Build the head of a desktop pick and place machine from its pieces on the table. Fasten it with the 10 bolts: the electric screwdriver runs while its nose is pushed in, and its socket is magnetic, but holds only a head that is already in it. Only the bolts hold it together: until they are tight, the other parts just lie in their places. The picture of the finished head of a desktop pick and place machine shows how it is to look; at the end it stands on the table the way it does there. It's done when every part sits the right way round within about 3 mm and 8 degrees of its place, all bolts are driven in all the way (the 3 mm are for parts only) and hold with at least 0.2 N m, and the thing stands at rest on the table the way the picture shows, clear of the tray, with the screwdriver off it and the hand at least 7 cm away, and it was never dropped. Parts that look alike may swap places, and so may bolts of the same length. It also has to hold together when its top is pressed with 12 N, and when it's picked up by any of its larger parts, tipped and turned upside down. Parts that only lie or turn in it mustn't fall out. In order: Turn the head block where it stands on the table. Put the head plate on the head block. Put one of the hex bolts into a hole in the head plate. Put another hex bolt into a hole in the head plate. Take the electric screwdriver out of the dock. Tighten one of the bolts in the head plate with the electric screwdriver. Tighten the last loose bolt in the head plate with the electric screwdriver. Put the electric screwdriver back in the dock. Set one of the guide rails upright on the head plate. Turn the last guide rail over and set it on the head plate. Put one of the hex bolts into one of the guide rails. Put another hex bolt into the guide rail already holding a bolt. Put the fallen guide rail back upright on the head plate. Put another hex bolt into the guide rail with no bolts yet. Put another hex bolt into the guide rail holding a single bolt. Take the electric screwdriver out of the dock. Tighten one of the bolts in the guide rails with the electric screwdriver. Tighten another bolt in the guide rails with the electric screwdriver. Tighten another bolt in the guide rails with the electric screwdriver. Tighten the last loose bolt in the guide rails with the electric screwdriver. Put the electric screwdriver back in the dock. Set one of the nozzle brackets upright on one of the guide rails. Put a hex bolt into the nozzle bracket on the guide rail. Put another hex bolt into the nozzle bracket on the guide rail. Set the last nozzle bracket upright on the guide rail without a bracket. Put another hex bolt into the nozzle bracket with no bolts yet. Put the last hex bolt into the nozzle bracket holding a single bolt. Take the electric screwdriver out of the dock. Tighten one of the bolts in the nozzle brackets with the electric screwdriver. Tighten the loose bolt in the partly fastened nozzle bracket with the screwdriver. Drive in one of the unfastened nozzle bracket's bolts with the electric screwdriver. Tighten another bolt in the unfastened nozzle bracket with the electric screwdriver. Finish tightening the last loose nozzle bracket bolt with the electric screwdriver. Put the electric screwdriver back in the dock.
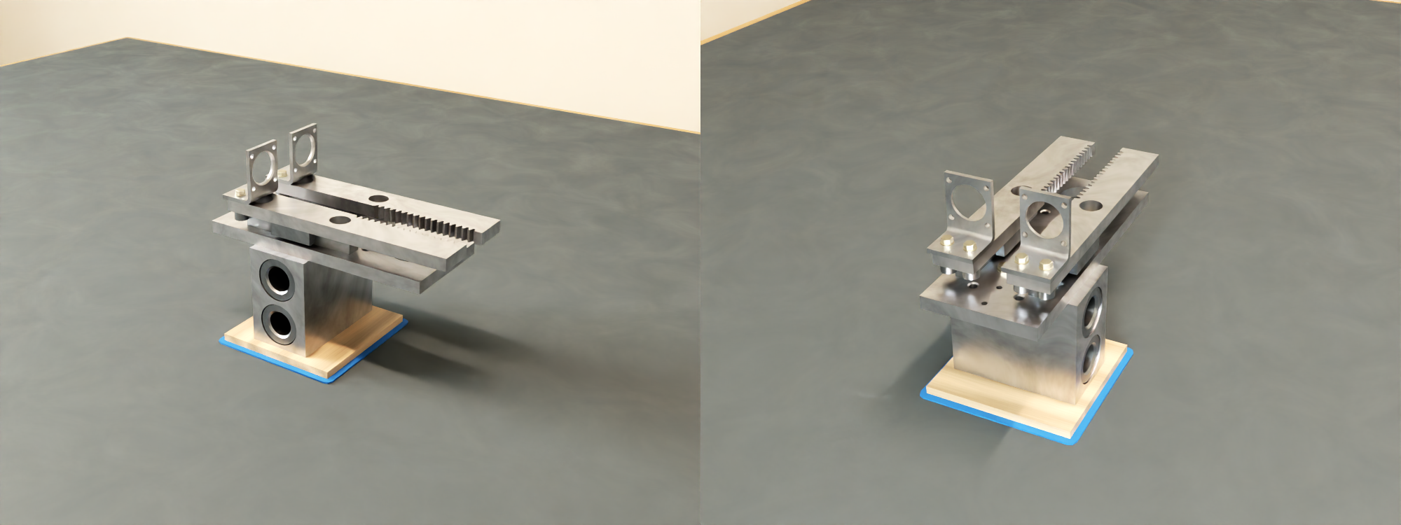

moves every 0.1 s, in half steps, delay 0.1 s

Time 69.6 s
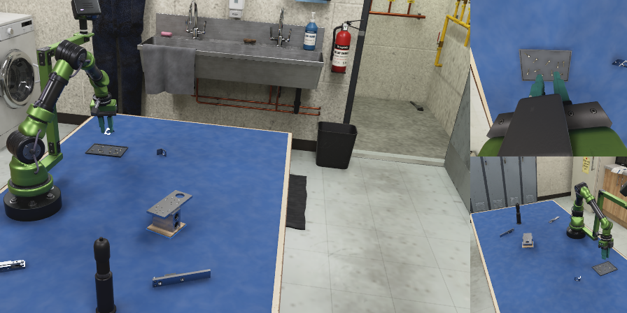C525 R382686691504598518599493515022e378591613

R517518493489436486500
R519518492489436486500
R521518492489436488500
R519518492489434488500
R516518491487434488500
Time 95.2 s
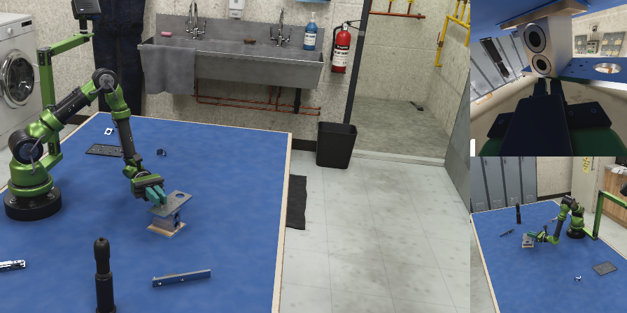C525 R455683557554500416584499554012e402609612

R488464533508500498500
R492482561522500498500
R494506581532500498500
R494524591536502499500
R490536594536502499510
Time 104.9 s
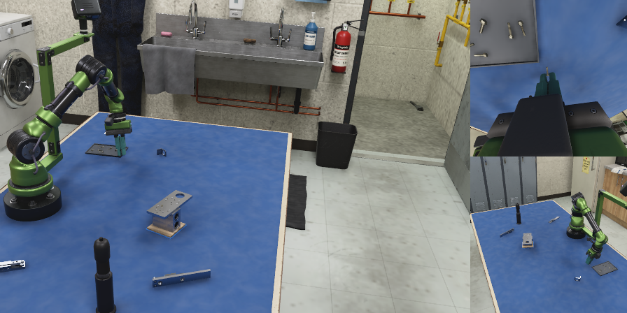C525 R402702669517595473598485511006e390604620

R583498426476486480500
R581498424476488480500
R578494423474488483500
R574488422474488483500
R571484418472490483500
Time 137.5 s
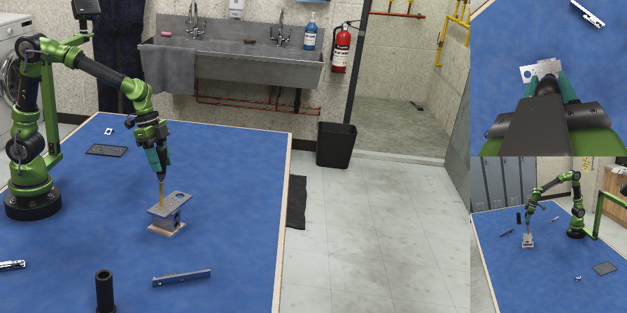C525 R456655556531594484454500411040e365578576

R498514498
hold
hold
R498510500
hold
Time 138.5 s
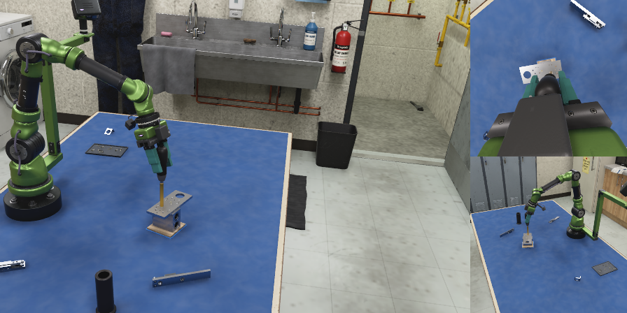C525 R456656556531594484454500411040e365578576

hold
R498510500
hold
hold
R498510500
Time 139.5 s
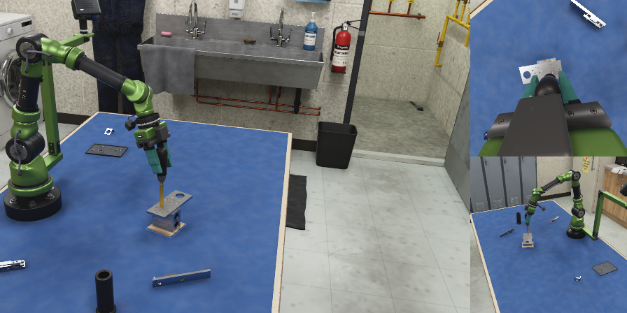C525 R456657556531594484454500411040e365578576

R498512500
hold
hold
hold
hold
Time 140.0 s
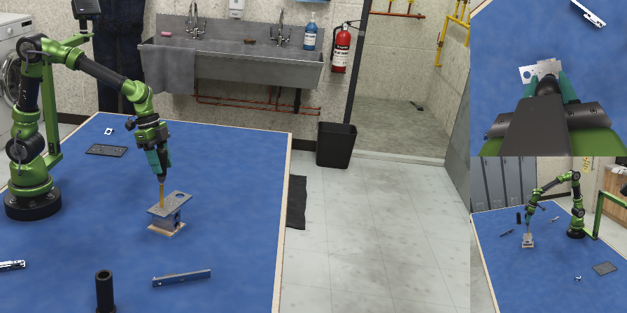C525 R456657556531594484454500411040e365578576

hold
hold
hold
hold
hold
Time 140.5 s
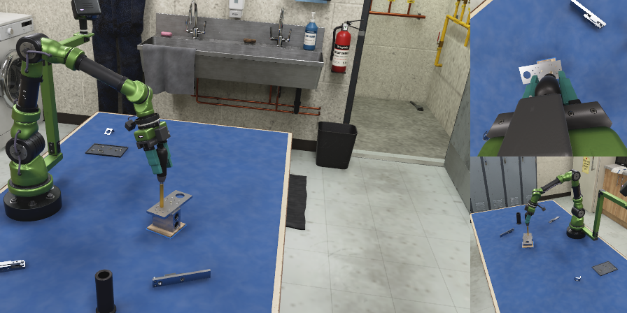C525 R456657556531594484454500411040e365578576

hold
hold
R498510500
hold
hold
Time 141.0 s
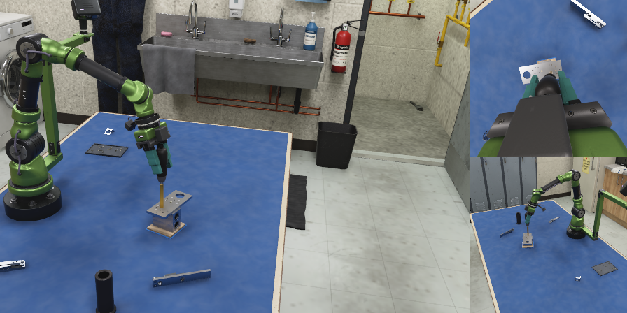C525 R456657556531594484454500411040e365578576

hold
hold
R498510500
hold
R500510500
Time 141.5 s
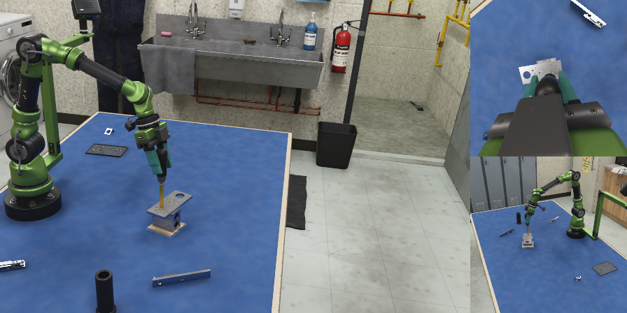C525 R456657556531594484454500411040e366578576

hold
hold
hold
hold
hold
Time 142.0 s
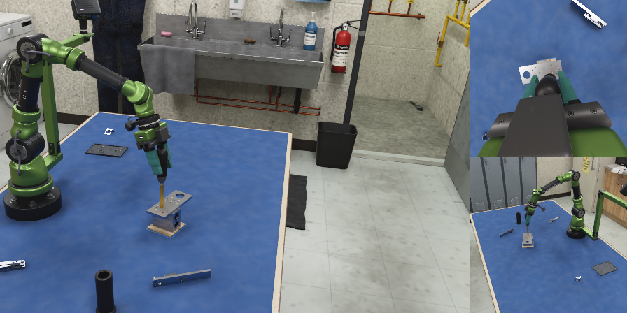C525 R456657556531594484454500411040e366579576

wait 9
R498506500
R498500500
R498490500
R498480498
R502470502
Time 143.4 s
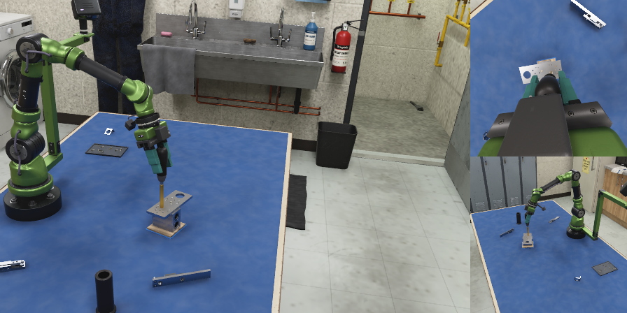C525 R456657556531594484454500411040e365578576

R514472509
R524482520
R527490523
R523494522
R517496515
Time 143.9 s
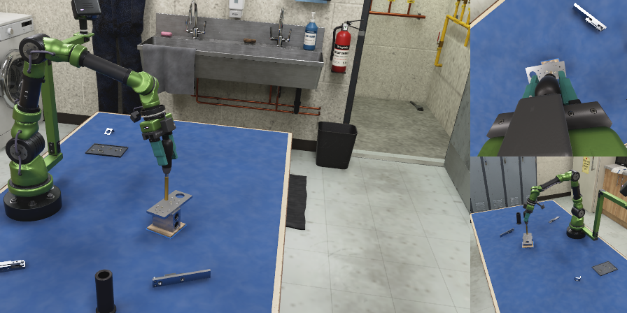C525 R460651560530594484454500411040e368579576

R510498508502500498500
hold
hold
hold
hold
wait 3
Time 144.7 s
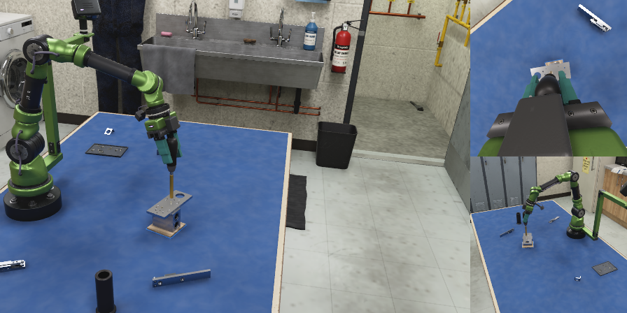C525 R463651562531594485454501411040e369579577

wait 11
R500502500
R498508502498500500500
R498512502
R500512500
R498512500
R498510500
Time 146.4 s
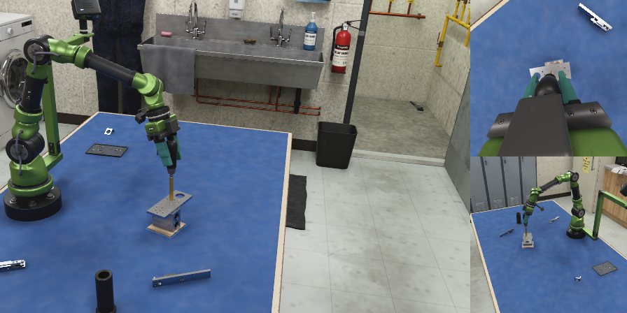C525 R463653562531594484454500411040e370580577

R498506500
R500506500
R500510500
R498510500
R496512499
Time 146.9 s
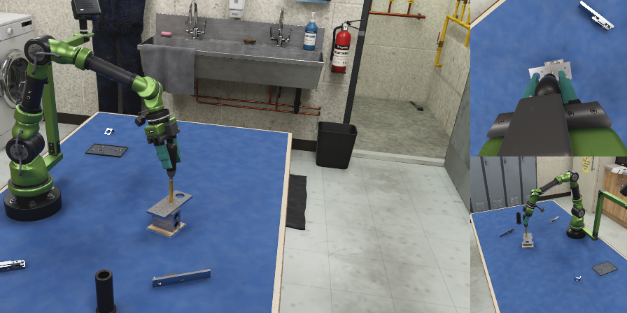C525 R463655562531594484454500411040e370580577

R496512499
R498512500
hold
R500510500
hold
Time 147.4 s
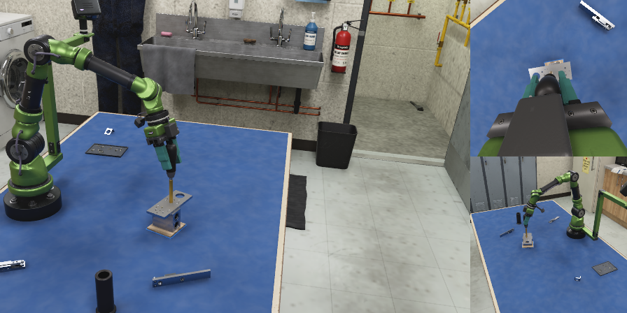C525 R462656562532593484454500411040e370580577

hold
hold
R498510500
hold
R498510500
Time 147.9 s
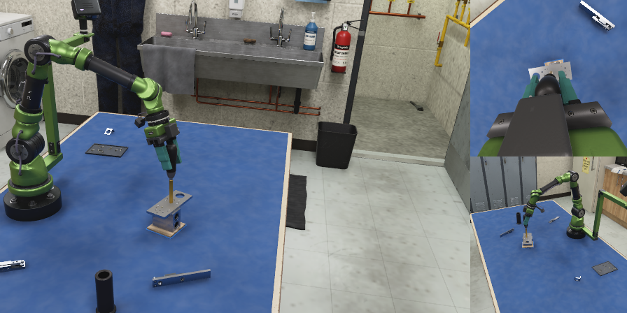C525 R462656562532594484454500411040e370580577

hold
hold
R500510500
R498512500
hold
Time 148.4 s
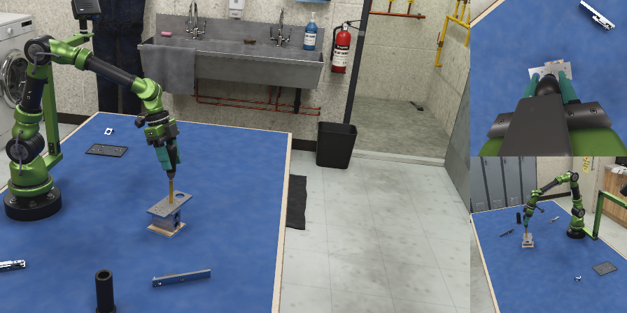C525 R462657562531594484454500411040e370580577

hold
hold
hold
hold
hold
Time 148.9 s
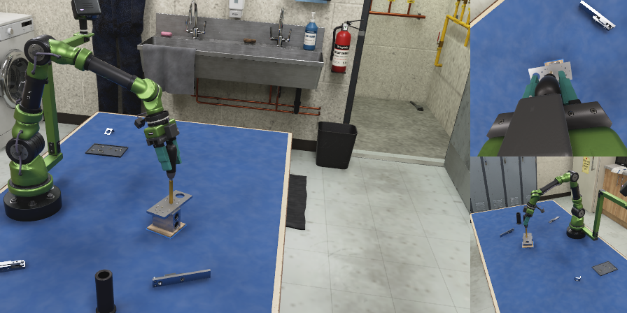C525 R462657562532593484454500411040e370580577

R498510500
hold
hold
R498510500
hold
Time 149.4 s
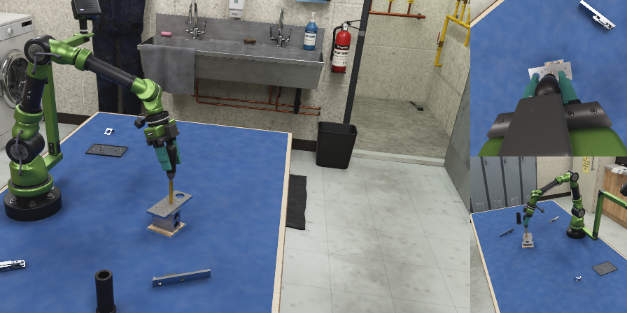C525 R462657562532593484454500411040e370580577

hold
R500512500
hold
hold
hold
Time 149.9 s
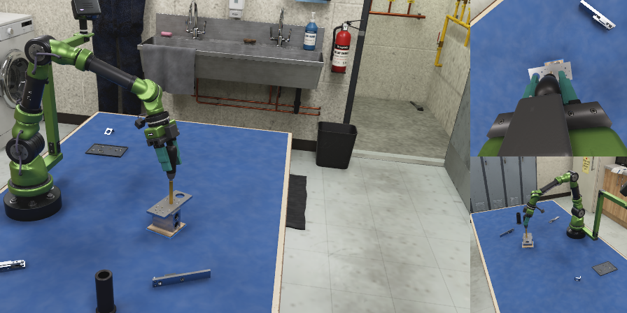C525 R462657562531594484454500411040e371580577

hold
hold
R500510500
hold
R500512500
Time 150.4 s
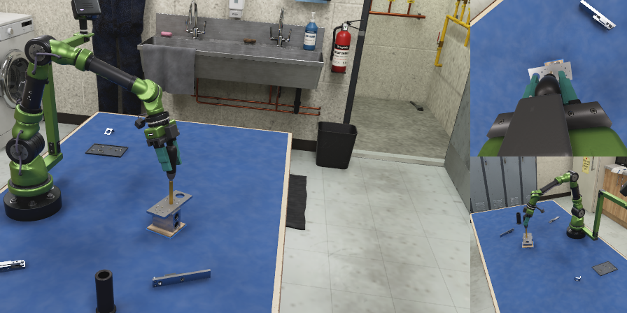C525 R463657562531594484454500411040e371580577

hold
hold
R498510500
R498512500
hold
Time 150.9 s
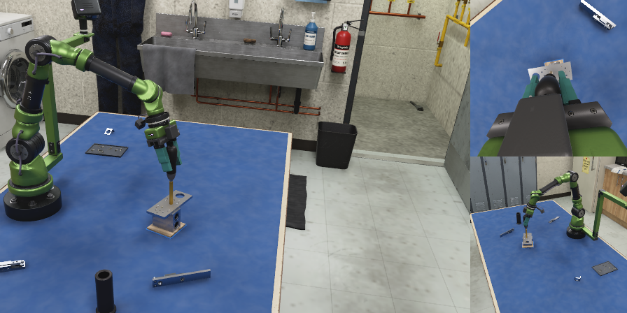C525 R462658562531594484454500411040e371580577

R498512502
hold
hold
hold
hold
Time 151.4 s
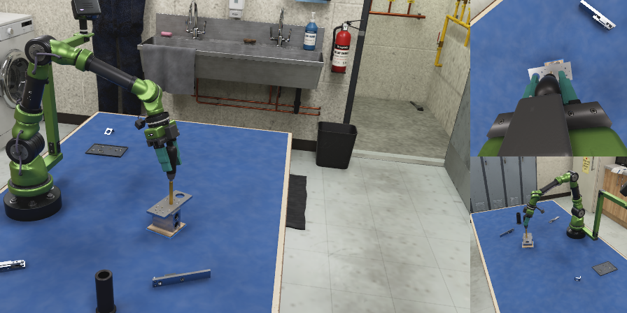C525 R462658562532593483454500411040e371580577

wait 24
R500508500
R500500502
R500488502
R498474500
R498460492
R501462467500504500500
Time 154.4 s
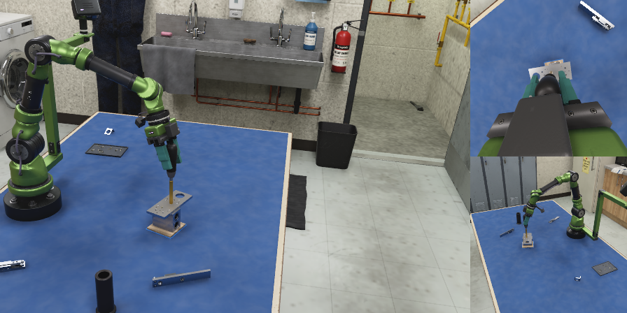C525 R462654562531594484454500411040e369579577

R506472440500510502500
R508480417502514502500
R505484405502514500500
R500488398500514500500
R495490395500514500500
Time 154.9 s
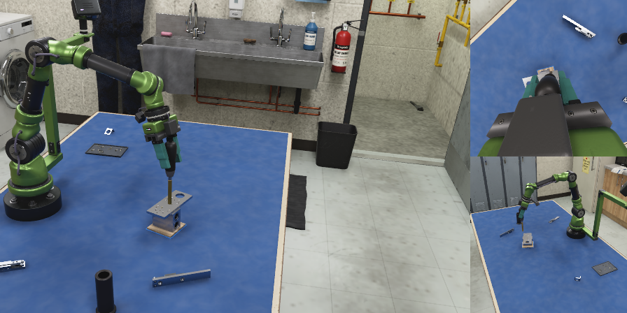C525 R464648542528594482445501416040e374581572

R490492398500514500500
R486492399500514500500
R480492400500514500500
R472492402500512498500
R468492400500512498500
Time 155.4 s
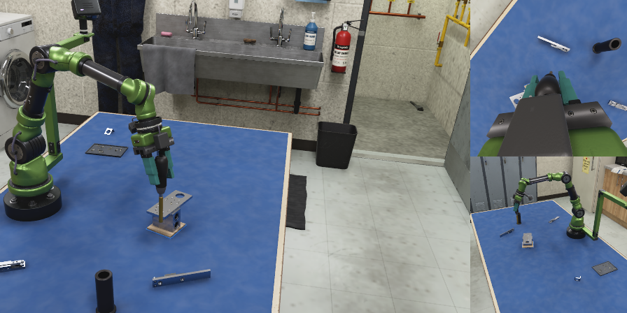C525 R459646514525594479435501424040e378584565

R468492400498512500500
R464494405498512500500
R459494408498512498500
R451490410498512498500
R446486413498510500500
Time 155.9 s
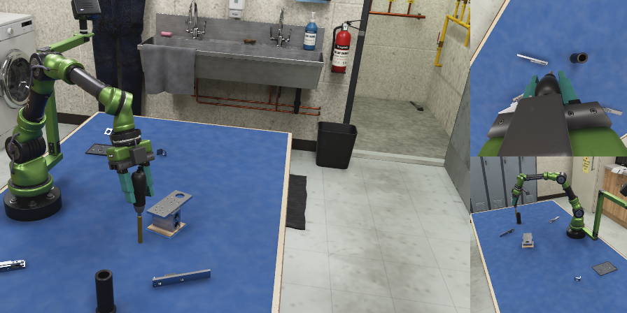C525 R449644488524594476427501432040e380587556

R444488417498510500500
R448494427498510500500
R460504445
R474510462500504500500
R486512480
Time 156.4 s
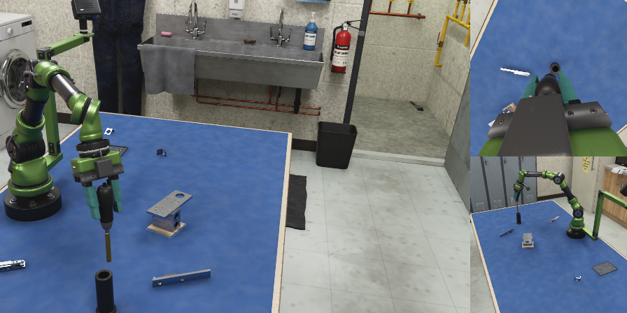C525 R436643469521594473422500438040e380589548

R494508493
R500504500
hold
hold
hold
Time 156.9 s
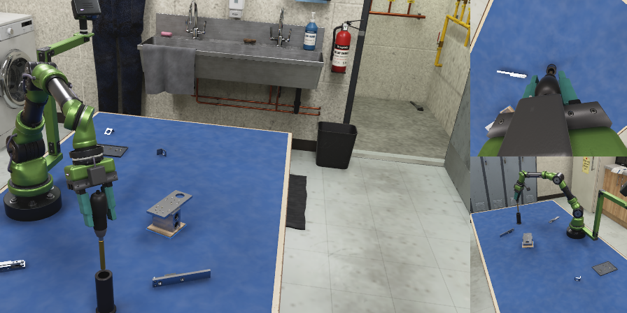C525 R435645468521594473421500438040e380590548

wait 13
R500506498
R500520498498500498500
R500536498
R500546502
R500556502
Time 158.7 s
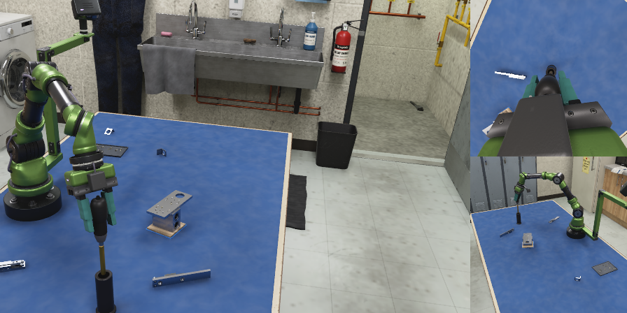C525 R435650467522593472421500439040e379590548

R502560500
R502558498
R502554498
R502546500
R500536502
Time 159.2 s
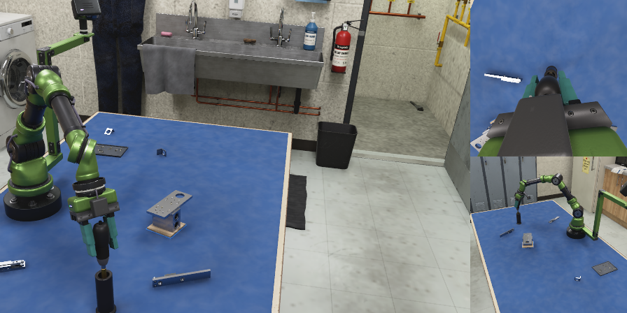C525 R436665467522593472421500438040e382592546

R500524502
R500514500
R498508500
R498508500
R498510500
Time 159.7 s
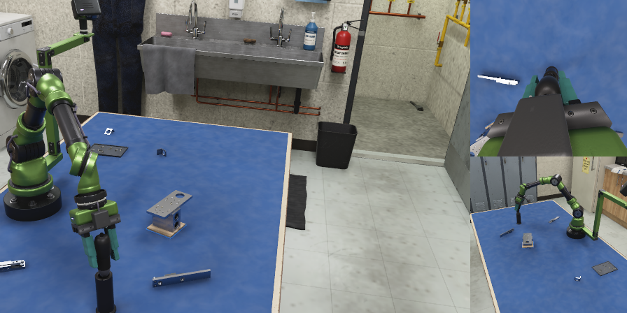C525 R436672467522593472421500438040e383593545

R496512501
R496510501
R498508500
hold
R498504500
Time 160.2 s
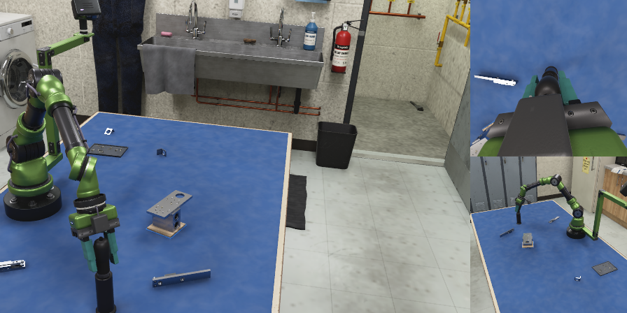C525 R435675467522593472421500438040e383593544

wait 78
R498504500502500502522
R498506500
hold
hold
hold
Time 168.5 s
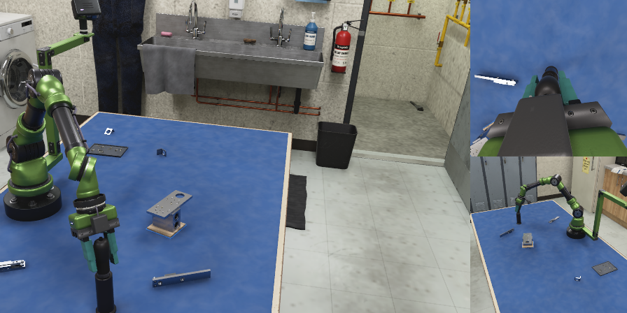C525 R435675467522594473421501438045e383593544

hold
hold
R500490502
R497478505
R492462510
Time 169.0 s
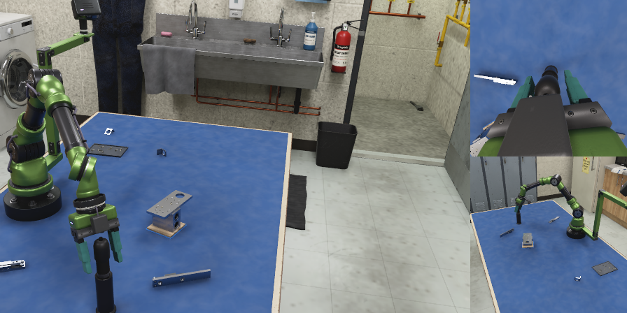C525 R435673468522594473421500438062e382593545

R487446515
R487430519
R488418523500498500500
R513422526501484504500
R550434525502466508500
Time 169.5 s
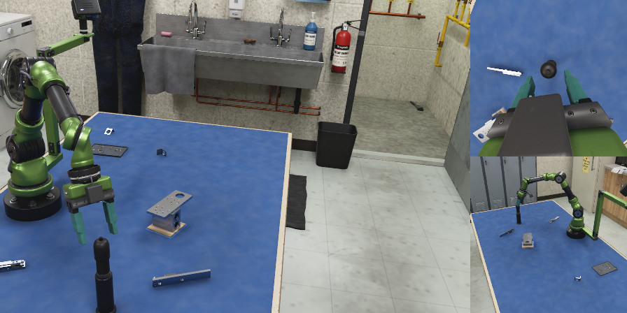C525 R433655473522594474424500435062e377587551

R579464525502452512500
R591496524502446512466
R591528526502444510500
R583548528502448508500
R576562532501452506500
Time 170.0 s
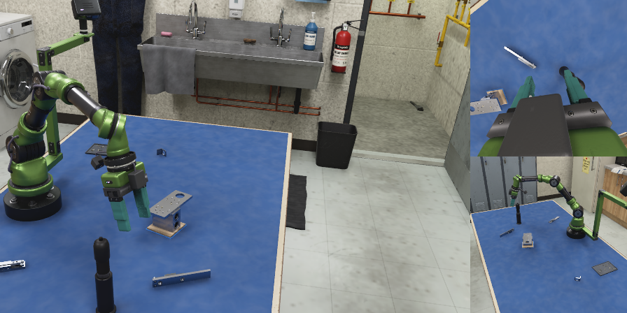C525 R454654479522596485459495409062e386594545

R570570533501454506500
R566574534503456504500
R563574538503458504500
R558578543502458502500
R554582546504460501500
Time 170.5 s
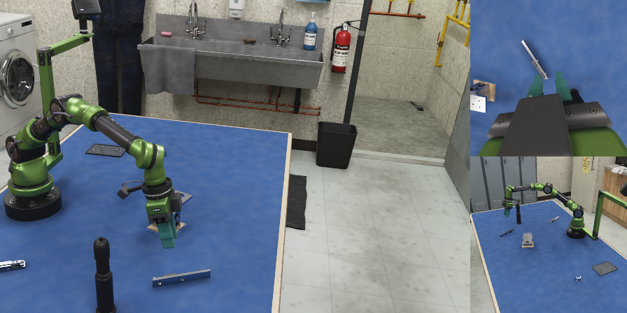C525 R474675491521598498505497400028e400611539

R548580543504462501500
R541576539502464500500
R531568531502472500500
R516556519502484500500
R506538511500494500500
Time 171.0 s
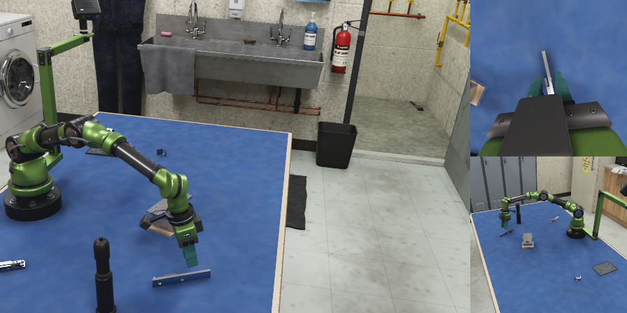C525 R483695500520598507533500406028e407623537

R503522504500498500500
hold
R500502498
hold
hold
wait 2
